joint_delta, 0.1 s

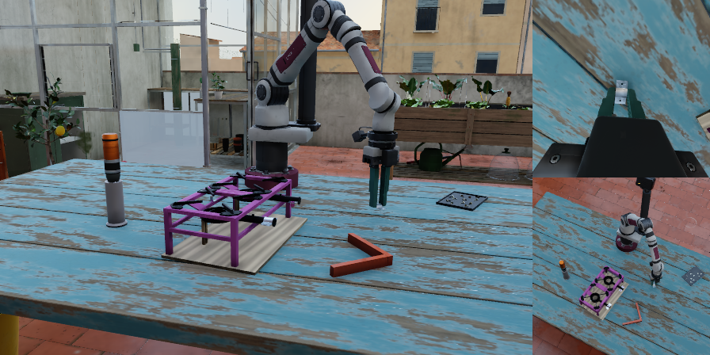R joints -53 42 101 -11 43 1, 246 333 43, 0 0 -100, 66 -75 0, 18. Camera 1343 339 364, -94 -25 -24, -26 97 1

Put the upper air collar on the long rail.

R555471501489550509496
